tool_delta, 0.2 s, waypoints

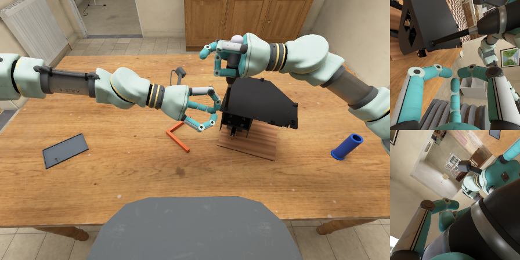R 14 219 402, -100 1 7, -7 16 -98, 2, tips 0 0 136, -4 -3 82, 14 -16 79. L 59 351 349, 94 34 1, 33 -93 15, 12, tips 0 14 133, 12 -7 133, -13 -7 133. Base. Camera 598, 0 77 63, 100 0 0

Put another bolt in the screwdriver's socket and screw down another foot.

R502501500500501500502t500500500i514521440m466517440 L500500500500500500499t500500500i500500500m500500500 B500500500
